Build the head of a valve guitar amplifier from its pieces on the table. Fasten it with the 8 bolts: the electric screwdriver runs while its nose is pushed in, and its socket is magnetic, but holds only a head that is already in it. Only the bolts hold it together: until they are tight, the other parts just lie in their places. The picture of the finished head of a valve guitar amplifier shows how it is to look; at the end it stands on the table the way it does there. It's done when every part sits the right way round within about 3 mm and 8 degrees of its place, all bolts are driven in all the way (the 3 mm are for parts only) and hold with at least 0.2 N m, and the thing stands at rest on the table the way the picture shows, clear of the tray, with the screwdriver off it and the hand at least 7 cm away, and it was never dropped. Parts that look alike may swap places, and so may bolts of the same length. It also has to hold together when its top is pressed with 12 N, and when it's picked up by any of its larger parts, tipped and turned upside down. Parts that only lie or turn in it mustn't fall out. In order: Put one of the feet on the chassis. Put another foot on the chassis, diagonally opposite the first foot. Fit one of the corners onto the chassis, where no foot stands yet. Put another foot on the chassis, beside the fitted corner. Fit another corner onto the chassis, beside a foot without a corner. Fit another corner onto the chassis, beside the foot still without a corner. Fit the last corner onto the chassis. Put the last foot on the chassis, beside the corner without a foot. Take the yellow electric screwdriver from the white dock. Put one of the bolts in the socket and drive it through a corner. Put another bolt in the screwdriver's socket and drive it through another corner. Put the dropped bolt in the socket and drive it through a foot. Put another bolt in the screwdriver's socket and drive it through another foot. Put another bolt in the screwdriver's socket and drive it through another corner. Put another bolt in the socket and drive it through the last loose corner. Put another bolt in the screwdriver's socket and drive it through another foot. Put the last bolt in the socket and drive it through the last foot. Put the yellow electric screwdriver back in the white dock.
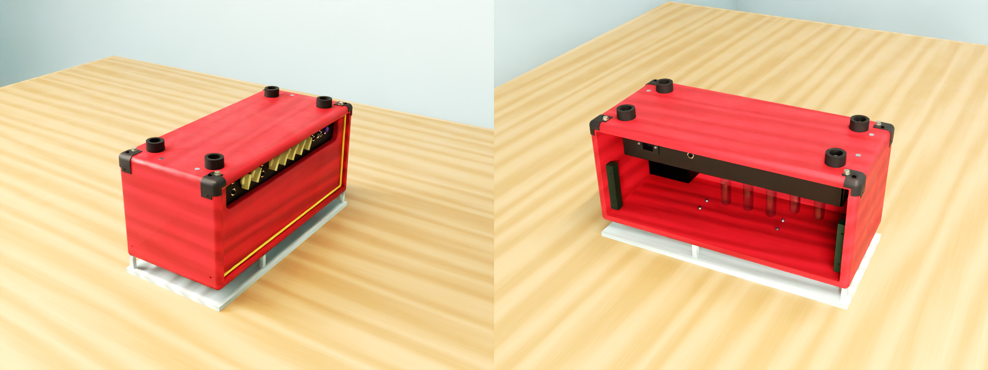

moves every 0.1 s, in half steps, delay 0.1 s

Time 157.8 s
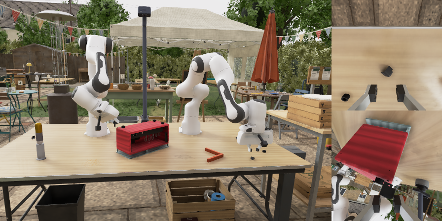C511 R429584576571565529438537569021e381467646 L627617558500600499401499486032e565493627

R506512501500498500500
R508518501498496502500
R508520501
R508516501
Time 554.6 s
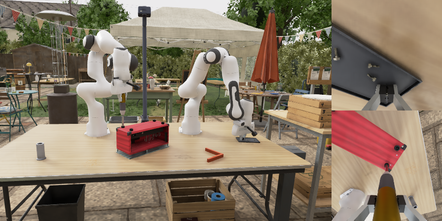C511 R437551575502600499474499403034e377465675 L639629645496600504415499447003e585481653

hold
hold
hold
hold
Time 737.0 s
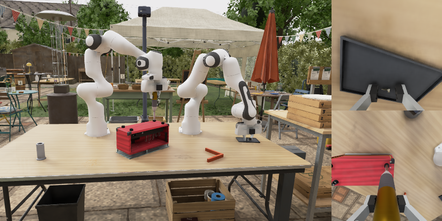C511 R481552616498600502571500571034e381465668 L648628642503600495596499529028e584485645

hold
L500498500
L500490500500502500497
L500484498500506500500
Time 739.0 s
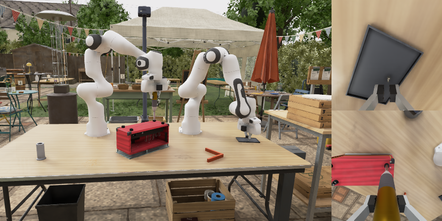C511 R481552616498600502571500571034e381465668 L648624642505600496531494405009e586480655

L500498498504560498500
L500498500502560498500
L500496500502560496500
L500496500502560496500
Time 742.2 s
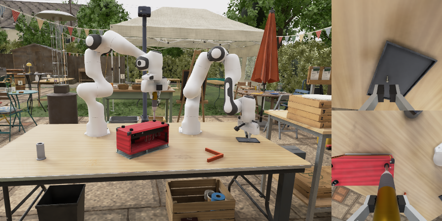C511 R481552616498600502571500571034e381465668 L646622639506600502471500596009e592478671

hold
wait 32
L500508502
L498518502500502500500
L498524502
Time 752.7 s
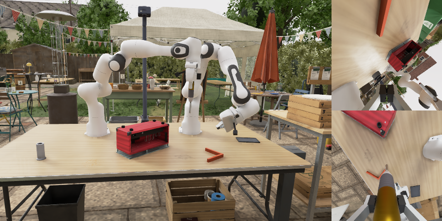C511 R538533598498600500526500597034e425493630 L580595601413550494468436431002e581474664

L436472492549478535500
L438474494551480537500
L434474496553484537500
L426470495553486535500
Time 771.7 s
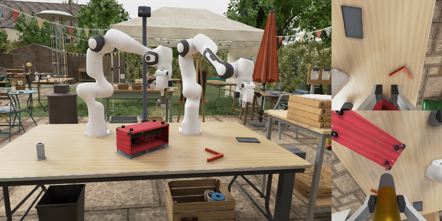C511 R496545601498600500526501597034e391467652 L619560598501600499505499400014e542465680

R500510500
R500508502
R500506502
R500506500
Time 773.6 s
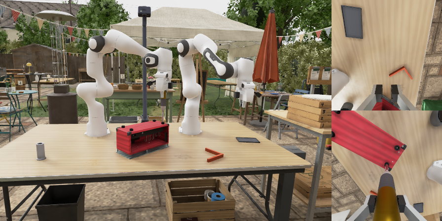C511 R496548601498600500526500597034e392467651 L619560598501600499505499400014e542465680

R500506500
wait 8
R500500500
R500496500
hold
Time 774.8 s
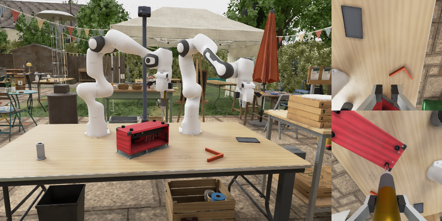C511 R496548601498600500526500597034e392468651 L619560598501600499505499400014e542465680

hold
R500500500
R502504502
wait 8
R500502500
R500498500
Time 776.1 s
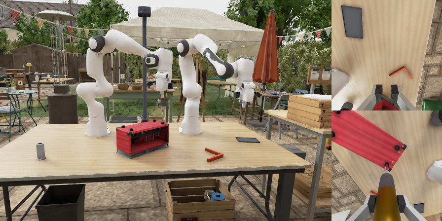C511 R496548602497600500526501597034e392468651 L619560598501600499505499400014e542465680

R500496500
hold
R500498498
R500502498
R500504500
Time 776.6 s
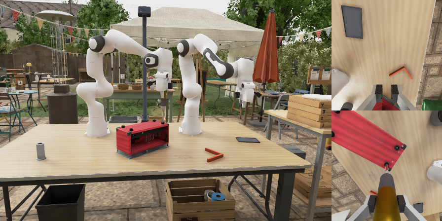C511 R496548601498600500526500597034e392468651 L619560598501600499505499400014e542465680

R500502500
hold
hold
hold
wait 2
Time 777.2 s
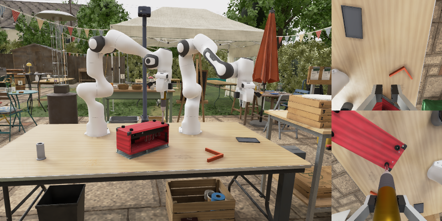C511 R496549601498600500526500597034e392468651 L619560598501600499505499400014e542465680

hold
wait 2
R500498502
R500502502
R500504502
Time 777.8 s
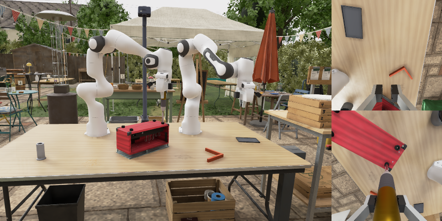C511 R496549601498600500526500597034e392468651 L619560598501600499505499400014e542465680

hold
hold
hold
hold
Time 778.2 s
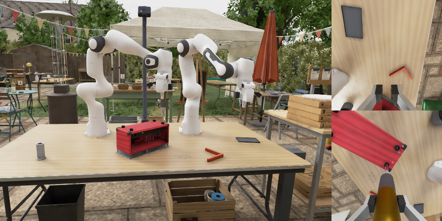C511 R496550602498600500526501597034e392468651 L619560598501600499505499400014e542465680

hold
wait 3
R500504500
R500510500
R500514500
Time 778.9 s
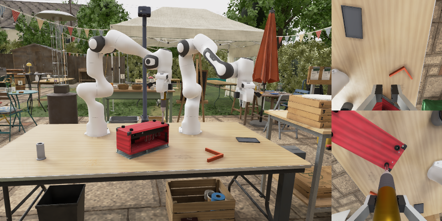C511 R496550602498600500526501597034e392468651 L619560598501600499505499400014e542465680

R500516500
hold
hold
hold
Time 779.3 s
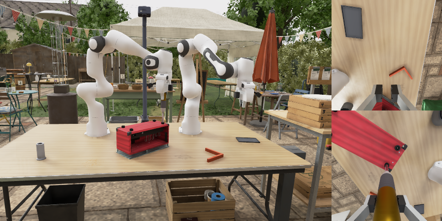C511 R496551602497600500526501597034e392468650 L619560598501600499505499400014e542465680

R498512500
R498514500
hold
hold
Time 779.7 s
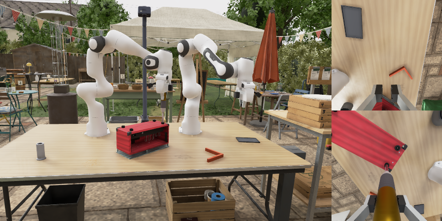C511 R496551602497600500526501597034e392468650 L619560598501600499505499400014e542465680

hold
hold
hold
hold
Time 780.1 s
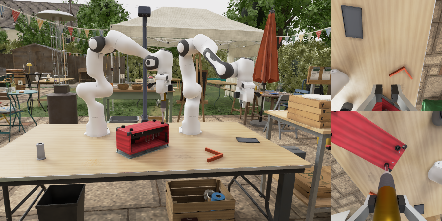C511 R496551602497600500526500597034e392468650 L619560598501600499505499400014e542465680

hold
hold
hold
hold
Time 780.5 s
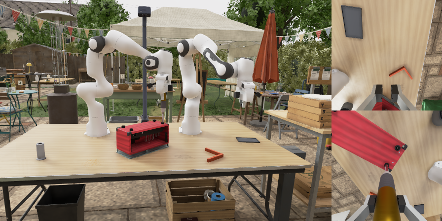C511 R496551602498600500526501597034e392468650 L619560598501600499505499400014e542465680

hold
R500512500
R500514500
hold
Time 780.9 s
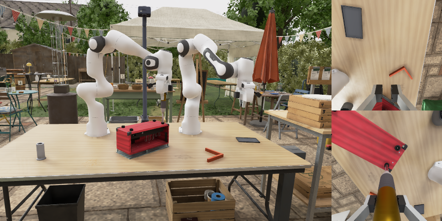C511 R496552602497600500526500597034e392468650 L619560598501600499505499400014e542465680

R498514502500500498500
hold
hold
hold
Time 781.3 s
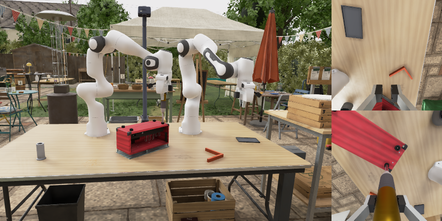C511 R496552602497600500526501597034e392468650 L619560598501600499505499400014e542465680

hold
hold
hold
hold
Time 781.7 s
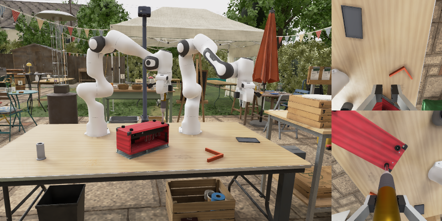C511 R496552602498600500526501597034e392468650 L619560598501600499505499400014e542465680

hold
hold
hold
hold
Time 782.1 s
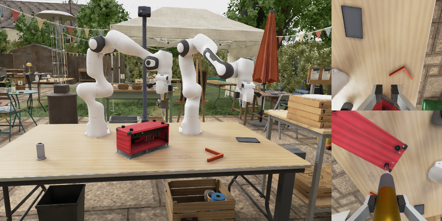C511 R496552602498600500526501597034e392468650 L619560598501600499505499400014e542465680

hold
hold
hold
R500512500
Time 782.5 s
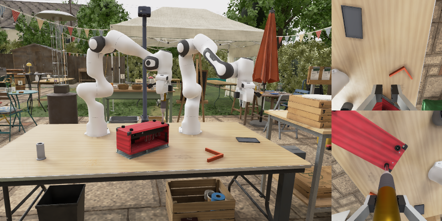C511 R496552602498600500526501597034e392468650 L619560598501600499505499400014e542465680

hold
hold
hold
hold
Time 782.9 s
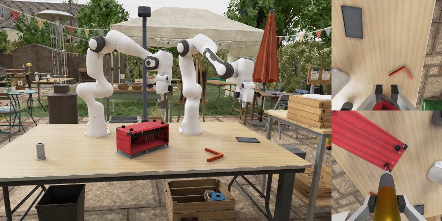C511 R496552602497600500526501597034e392468650 L619560598501600499505499400014e542465680

hold
hold
hold
hold
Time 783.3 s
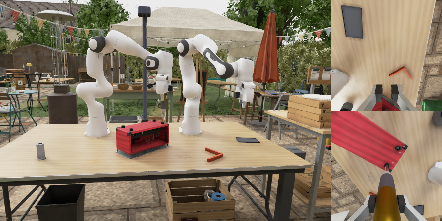C511 R496552601497600500525500597034e392468650 L619560598501600499505499400014e542465680

hold
hold
hold
hold
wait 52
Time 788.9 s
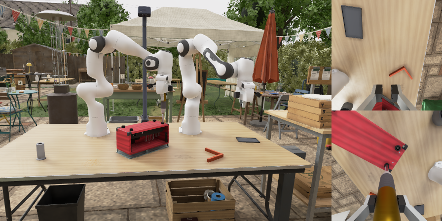C511 R496552601497600500526501597034e392468650 L619560598501600499505499400014e542465680

hold
hold
hold
hold
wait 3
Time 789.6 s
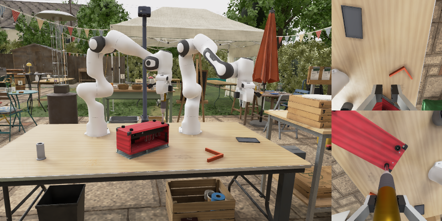C511 R496552601497600500526501597034e392468650 L619560598501600499505499400014e542465680

hold
R498504502
R498492502
R490476497
R475462492500502500500
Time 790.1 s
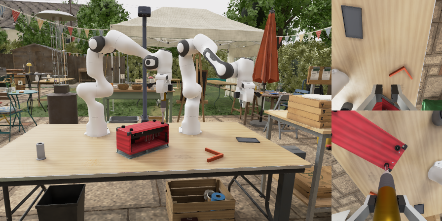C511 R496551602498600500526501597034e392468651 L619560598501600499505499400014e542465680

R452450475500510502500
R434456458500516502500
R423468442500526500500
R422480436500534500500
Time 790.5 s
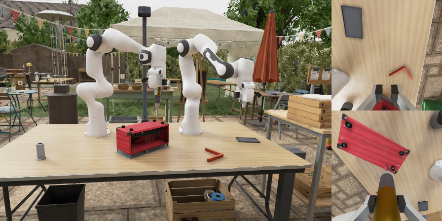C511 R485542595499600500534500594034e387466657 L619560598501600499505499400014e542465680

R420488432500542500500
R418488430498552500500
R418490428498558500500
R424494428498560500500
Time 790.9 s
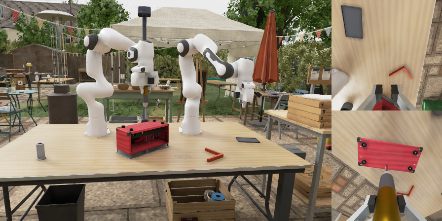C511 R468540580499600500564501577034e383465662 L619560598501600499505499400014e542465680

R426500429498562500500
R428498431498564500500
R428498431498564500500
R430498433498562500500
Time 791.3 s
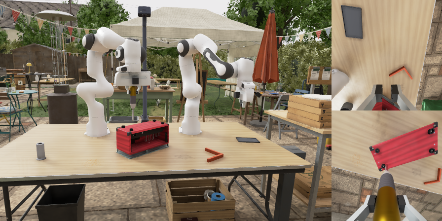C511 R451539565499600500593501538034e381465660 L619560598501600499505499400014e542465680

R430500437500562500500
R424498438500562500500
R415498444498562500500
R410496453498562500500
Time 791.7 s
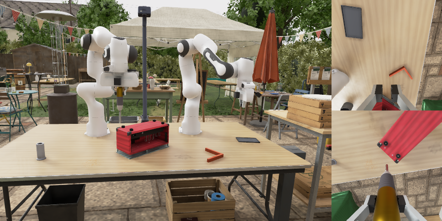C511 R435540551499600500600501491034e380465656 L619560598501600499505499400014e542465680

R405498467498562498500
R402498479498562498500
R403498489500562500500
R404498495500562500500
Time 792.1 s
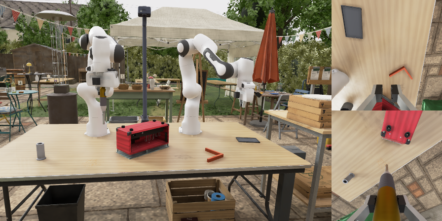C511 R414540545501600499584499446034e378465657 L619560598501600499505499400014e542465680

R402498499500562500500
R402496499500562500500
R403496503500562500500
R405496507500562500500
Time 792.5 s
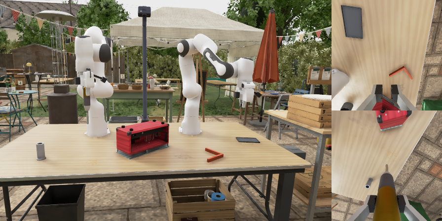C511 R393539545500600499550499413034e376464662 L619560598501600499505499400014e542465680

R405498509500564500500
R403498509500564498500
R401498509500562498500
R397498508500562500500
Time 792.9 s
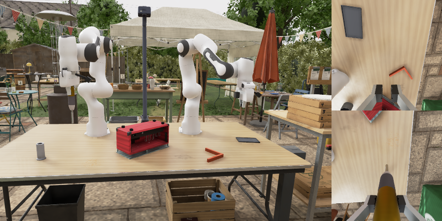C511 R373539547502600499503499400034e375464665 L619560598501600499505499400014e542465680

R397504508502560500500
R397506508500558500500
R401520505500554500500
R406536499500546500500
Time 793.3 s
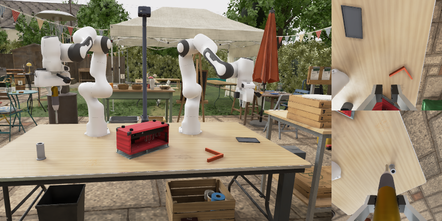C511 R350541548502600499459499409034e374464665 L619560598501600499505499400014e542465680

R414558494502536498500
R425570491500528500500
R443584490500520500500
R459592490500512500500
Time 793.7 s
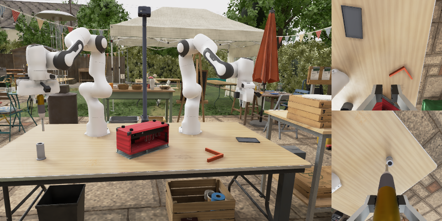C511 R333554547502600499436500423034e370465656 L619560598501600499505499400014e542465680

R479596492
R496594496
R506584501
R504566500
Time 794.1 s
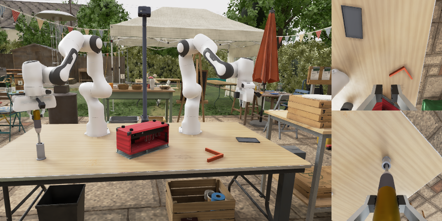C511 R329574546502600499433501425034e365466645 L619560598501600499505499400014e542465680

R502542498
R502522498
R502514498
R502514498
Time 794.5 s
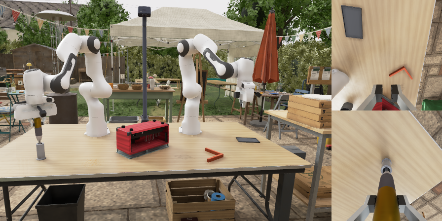C511 R329583546502600499434500425034e363468640 L619560598501600499505499400014e542465680

R502516500
R502514500
R502514500
R502512500
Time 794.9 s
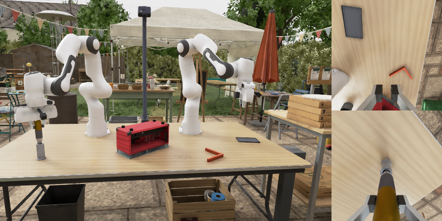C511 R329586545502600499434501425034e363469638 L619560598501600499505499400014e542465680

R500508500
R500506500
R500504500
R500502500
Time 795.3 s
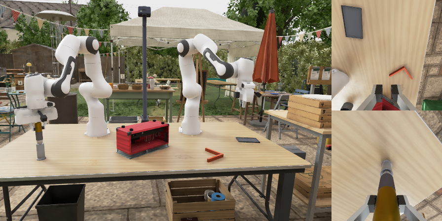C511 R329589546502600499434501425034e362469636 L619560598501600499505499400014e542465680

R500500500
R500500500
hold
hold
hold
